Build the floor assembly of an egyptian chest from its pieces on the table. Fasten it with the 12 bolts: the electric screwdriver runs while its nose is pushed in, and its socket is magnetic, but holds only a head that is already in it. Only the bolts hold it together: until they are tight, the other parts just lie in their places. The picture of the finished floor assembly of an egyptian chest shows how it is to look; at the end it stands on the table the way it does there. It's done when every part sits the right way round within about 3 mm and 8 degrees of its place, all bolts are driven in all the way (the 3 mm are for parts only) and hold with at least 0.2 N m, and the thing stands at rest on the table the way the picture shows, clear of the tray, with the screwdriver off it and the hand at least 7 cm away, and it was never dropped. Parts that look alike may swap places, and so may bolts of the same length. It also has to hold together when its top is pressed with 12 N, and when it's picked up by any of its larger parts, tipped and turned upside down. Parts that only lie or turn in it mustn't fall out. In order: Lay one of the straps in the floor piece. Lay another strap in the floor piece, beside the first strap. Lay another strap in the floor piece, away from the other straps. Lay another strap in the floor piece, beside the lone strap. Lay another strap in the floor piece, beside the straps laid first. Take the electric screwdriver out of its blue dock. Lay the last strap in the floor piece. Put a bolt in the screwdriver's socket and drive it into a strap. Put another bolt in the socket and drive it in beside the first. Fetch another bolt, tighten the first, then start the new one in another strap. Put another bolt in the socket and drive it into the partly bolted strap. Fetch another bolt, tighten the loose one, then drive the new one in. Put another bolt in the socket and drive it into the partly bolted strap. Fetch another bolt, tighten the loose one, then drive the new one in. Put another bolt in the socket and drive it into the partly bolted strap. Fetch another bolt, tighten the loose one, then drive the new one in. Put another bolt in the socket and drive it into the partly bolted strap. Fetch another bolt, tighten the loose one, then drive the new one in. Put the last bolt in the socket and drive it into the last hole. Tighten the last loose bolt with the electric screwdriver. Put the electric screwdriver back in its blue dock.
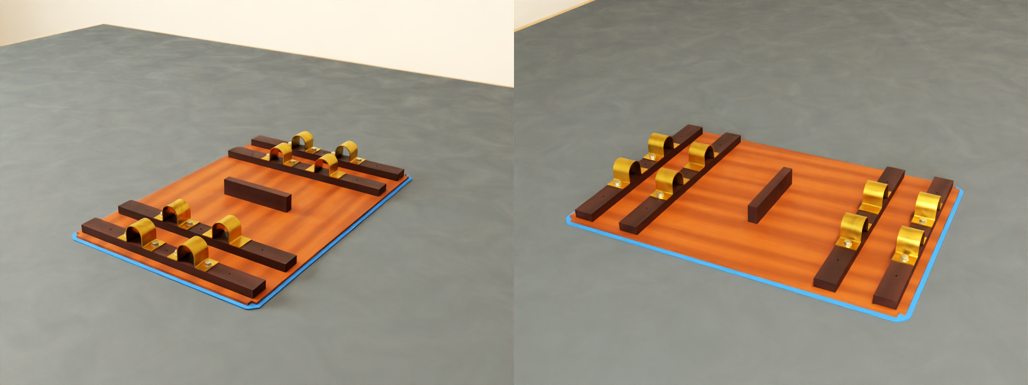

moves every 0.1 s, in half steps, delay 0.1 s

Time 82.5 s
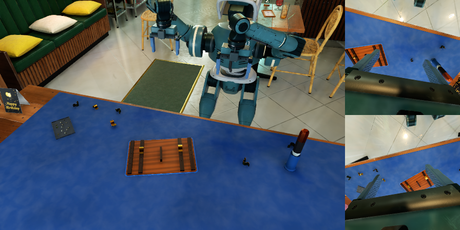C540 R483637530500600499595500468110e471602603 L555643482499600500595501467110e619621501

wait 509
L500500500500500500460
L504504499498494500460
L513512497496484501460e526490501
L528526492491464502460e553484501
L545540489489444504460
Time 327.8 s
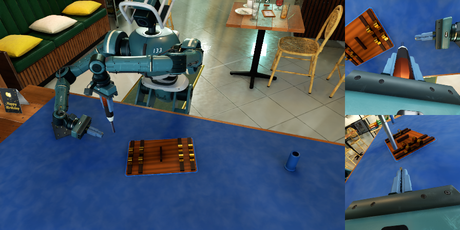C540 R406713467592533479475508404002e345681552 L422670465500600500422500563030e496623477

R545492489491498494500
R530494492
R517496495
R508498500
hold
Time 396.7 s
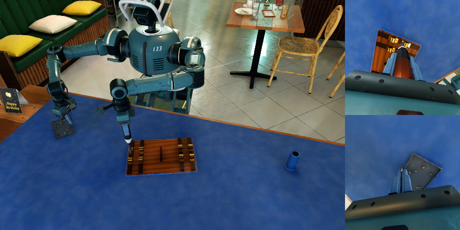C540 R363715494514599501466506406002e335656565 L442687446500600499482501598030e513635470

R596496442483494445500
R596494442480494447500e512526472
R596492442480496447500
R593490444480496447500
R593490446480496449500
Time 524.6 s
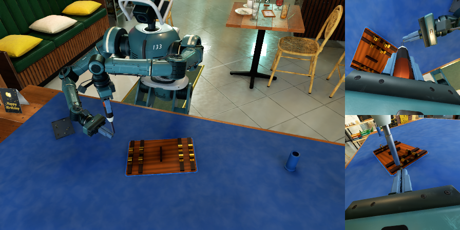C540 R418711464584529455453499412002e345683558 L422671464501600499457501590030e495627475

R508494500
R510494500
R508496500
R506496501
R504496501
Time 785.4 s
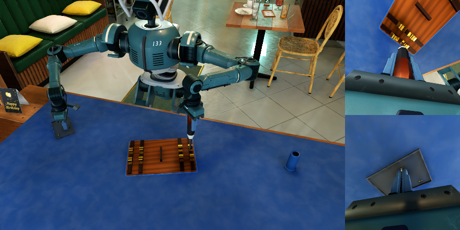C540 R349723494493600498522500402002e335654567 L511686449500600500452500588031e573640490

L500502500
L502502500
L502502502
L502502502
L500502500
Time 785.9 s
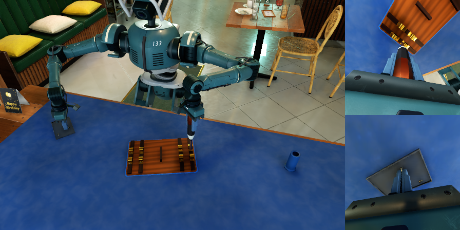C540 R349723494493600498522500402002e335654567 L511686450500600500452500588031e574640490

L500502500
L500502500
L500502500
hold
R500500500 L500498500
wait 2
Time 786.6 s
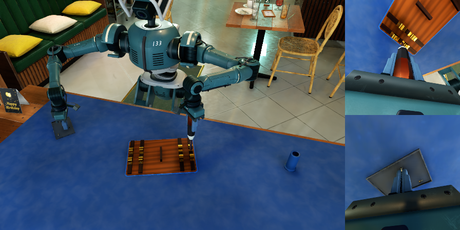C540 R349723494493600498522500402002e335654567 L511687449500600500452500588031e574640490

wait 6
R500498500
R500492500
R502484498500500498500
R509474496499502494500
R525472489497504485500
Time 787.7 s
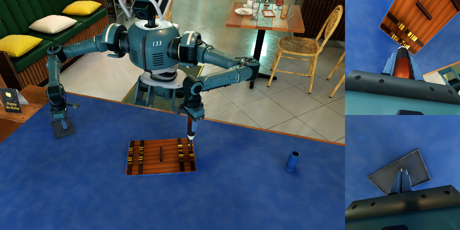C540 R349720494494600498522499402002e335654567 L511687449500600500452500588031e574640490

R547476479493508472500
R572484468492514458500
R590492457491518445500
R600496451490518437500
R604496450493518433500
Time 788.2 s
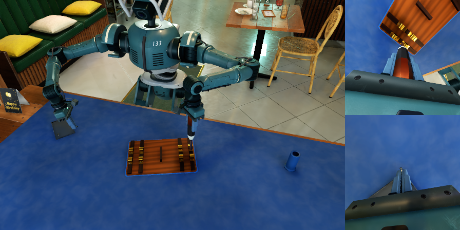C540 R370716484536593489505487401002e336657563 L511687449500600500452500588031e574640490

R606492452496518432500
R602490451498516432500
R600488451498514432500
R599488453499512434500e534556466
R592488458502508441500
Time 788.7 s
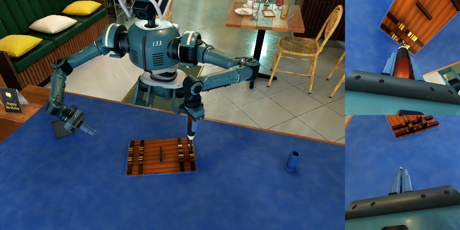C540 R395714472579558480484489402002e341668557 L511687449500600500452500588031e574640490

R583486464501506455500
R573488472502504470500
R557488481501502484500
R541492488
R526496493
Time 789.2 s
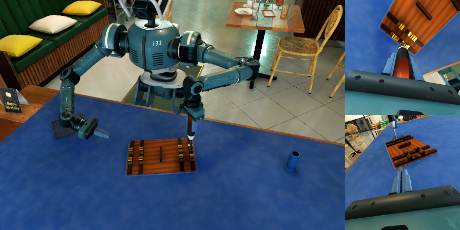C540 R415711464592531478478497403002e350680549 L511687449500600500452500588031e574640490

R513498497
hold
R502500500
R500500500500500498500
hold
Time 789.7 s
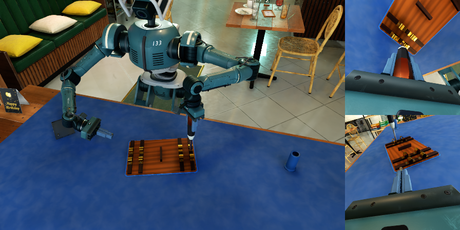C540 R417711464592531478478497403002e352680548 L511687449500600500452500588031e574640490

hold
hold
hold
hold
hold
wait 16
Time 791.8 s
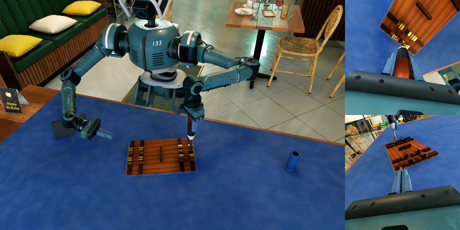C540 R417711464593531478478497403002e352680548 L511687449500600500452500588031e574640490

hold
hold
hold
hold
hold
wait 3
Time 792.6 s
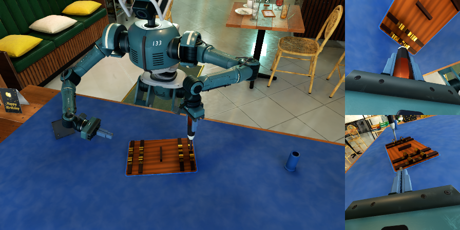C540 R417711464593531478478497403002e352680548 L511687449500600500452500588031e574640490

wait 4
L500502500
L500506500
L498508500
L498510500
L500510500
hold
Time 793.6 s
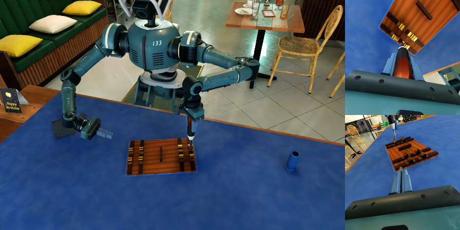C540 R417711464593531478478497403002e352680548 L511688449501600500452500588031e574640490

hold
hold
hold
L500508500
hold
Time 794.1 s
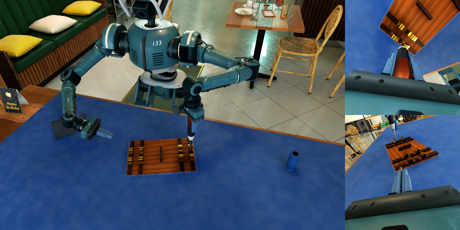C540 R417711464593531478478497403002e352680548 L511688449501600500452500588031e574640490

R500500500 L500508500
hold
L500508500
hold
hold
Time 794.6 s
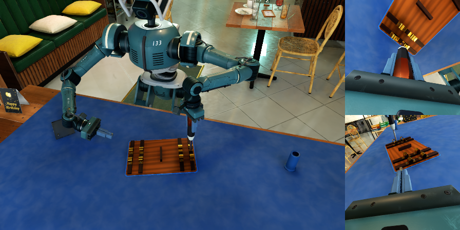C540 R417711464593531478478497403002e352680548 L511688449501600500452500588031e574641490

hold
L500508500
hold
hold
L500508500
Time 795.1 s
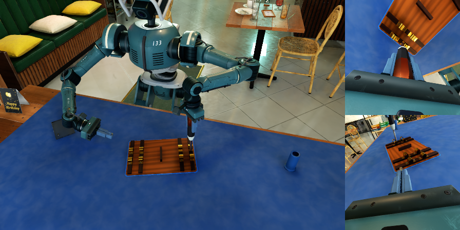C540 R417711464593531478478497403002e352680548 L511688449501600500452500588031e574641490

hold
hold
L500508500
hold
hold
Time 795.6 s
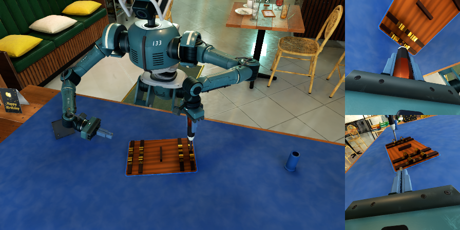C540 R417711464593531478478497403002e351680548 L511688450501600500452500588031e574641490

L500508500
hold
L500508500
hold
hold
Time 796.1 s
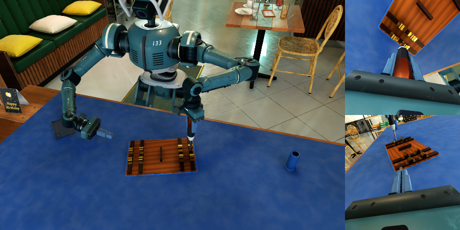C540 R417711464593531478478497403002e352680548 L511689450501600500451500587031e574641490

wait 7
L502504500500496500500
L502500500500492500500
L502498500500492500500
L502496500
L502494500
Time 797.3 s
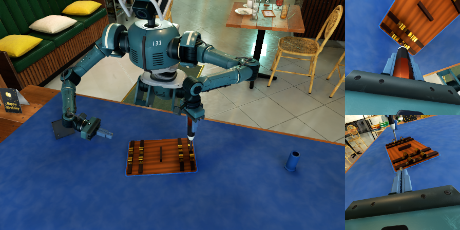C540 R417711464593531478478497403002e351680548 L511688450500600500448500585031e574641490

L502490500
L510486502
L516488501
L510496500
L504498501
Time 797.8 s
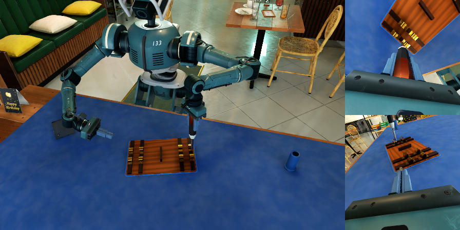C540 R417711464593531478478497403002e351680548 L513686450501600500448501585031e575640492

hold
hold
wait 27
L500494500
L498488500
L497480504
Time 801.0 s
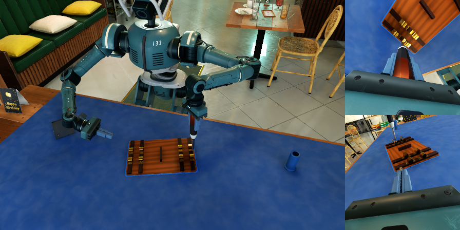C540 R417711464593531478478497403002e351680548 L514686450501600500448500585031e575640492

L496474509500502500500
L494476521500504500500
L490484531500504500500
L490498531500504500500
L490510527500504500500
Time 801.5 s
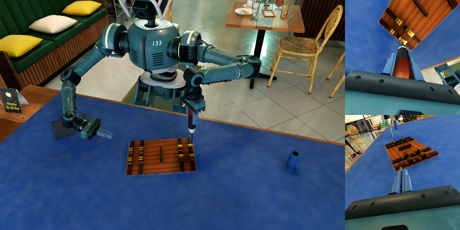C540 R417711464593531478478497403002e352680548 L512681455501600500450501586031e575639492

L494518517
L498520508
L500516502
L500510500
hold
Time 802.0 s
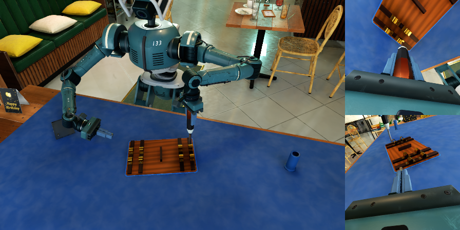C540 R417711464593531478478497403002e352680548 L511686458501600500451500587031e576640493

hold
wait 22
L500500500
L500502498
L498502498
L498500500
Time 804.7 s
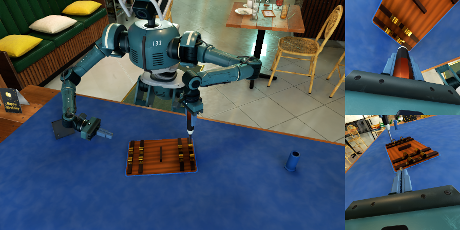C540 R417711464593531478478497403002e351680548 L511687458501600500451501587031e576641493

L500502502
L500504500
L500502500
L500504500
L500508500
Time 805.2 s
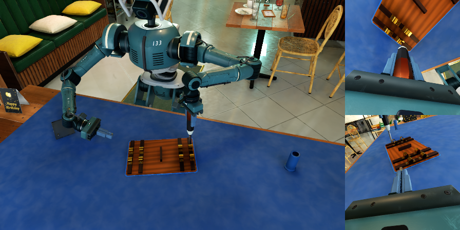C540 R417711464593531478478497403002e352680548 L511687458501600500451501587031e576641493

L500510500
L500510500
hold
hold
hold
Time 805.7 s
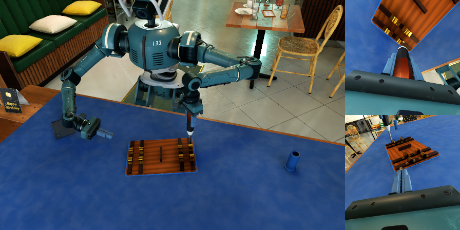C540 R417711464593531478478497403002e352680548 L511688458501600500451501587031e576641493

L500508500
hold
hold
L500508500
hold
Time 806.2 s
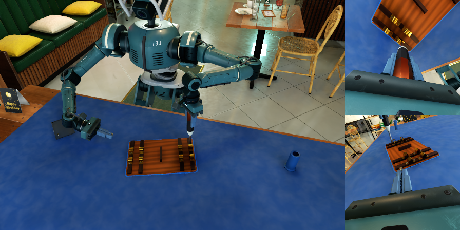C540 R417711464593531478478497403002e352680548 L511688458501600500451501587031e576641493

hold
L500508500
hold
hold
hold
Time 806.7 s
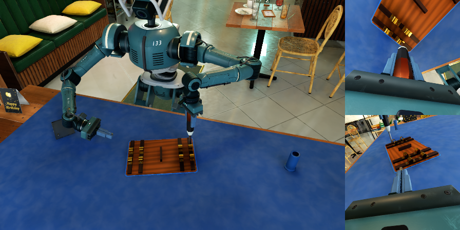C540 R417711464593531478478497403002e352680548 L511688458501600500451501587031e576641493

hold
hold
hold
hold
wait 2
L500506500500498502500
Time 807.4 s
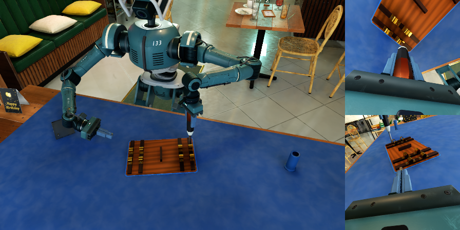C540 R417711464593531478478497403002e352680548 L511688458501600500451501587031e576641493

L500502500500494502500
L500500500500492500500
L500498500
L500496500
L500492500
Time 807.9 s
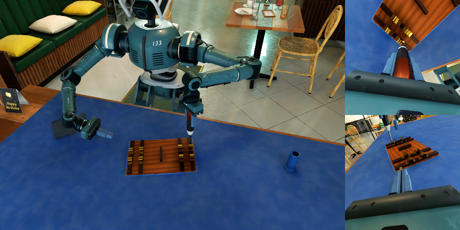C540 R417711464593531478478497403002e351680548 L511688458501600500447500585031e576641493

L504488503
L508488510
L510494512
hold
hold
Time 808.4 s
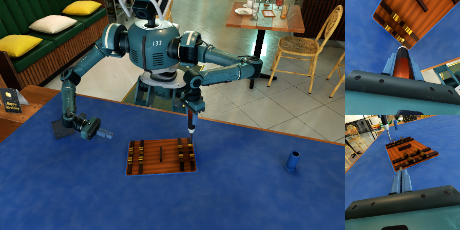C540 R417711464593531478478497403002e351680548 L512686459501600500447501585031e578641495

L500498500
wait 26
L500496500
L500492500
L500486500
L498476502
L494468501
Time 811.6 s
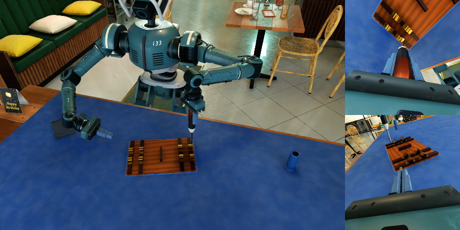C540 R417711464593531478478497403002e351680548 L512685459501600500447501585031e578641495

L477468501500502500500
L459470502500504500500
L436474503500506500500e455482458
L418480504500506500500
L409484506500506500500
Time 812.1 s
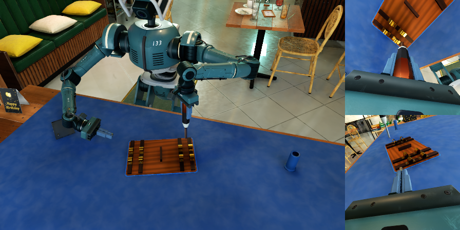C540 R417711464592531478478497403002e352680548 L504677460501600500450500586031e571638488

L407486505500508502500
L405486505500508502500e423482458
L405488505500508500500
L405486507498508500500
L405484507500508502500
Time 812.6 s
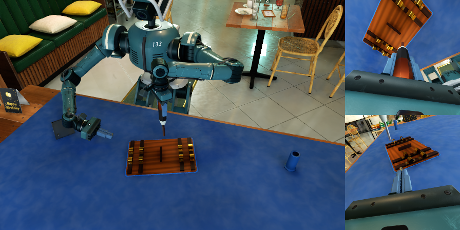C540 R417711464592531478478497403002e351681548 L478674461501600500456500590031e550633475

L405484507500508502500
L405486505500508500500
L403486505500508500500
L405486505500508502500
L405486503498508502500
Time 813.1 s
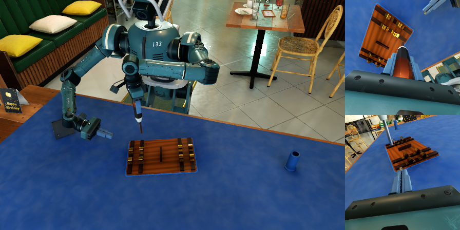C540 R417711464593531478478497403002e351681548 L448670463501600500464500593031e519629469

L407488503498508502500
L414490503500508500500
L424494503500506500500
L442502502498504502500
L463508501498504502500
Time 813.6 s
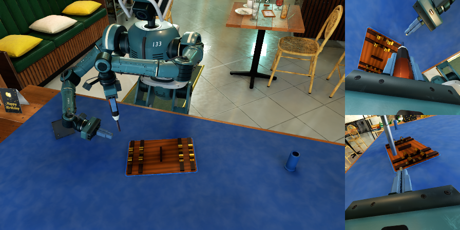C540 R417711464593531478478497403002e351681548 L427668464501600500470500595031e500627472

L484508499
L496506499
L500504500
hold
hold
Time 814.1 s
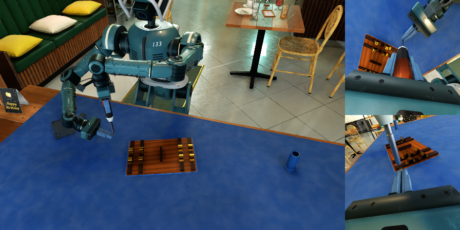C540 R417711464593531478478497403002e351681548 L421670464500600499471501596031e495628473

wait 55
R502498500
R506494501
R508494502
R508496502
R506498501
